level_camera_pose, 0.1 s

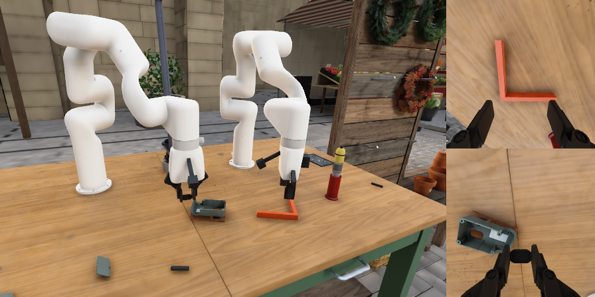R -101 382 671, 0 100 1, -95 0 -32, 33. L 223 388 726, 0 100 0, 7 0 100, 80. Camera 480, 1 33 94, 100 -3 0
R475596418500600501405500468033 L556597432500600500507500600080

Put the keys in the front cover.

R486596424500600500401500488025
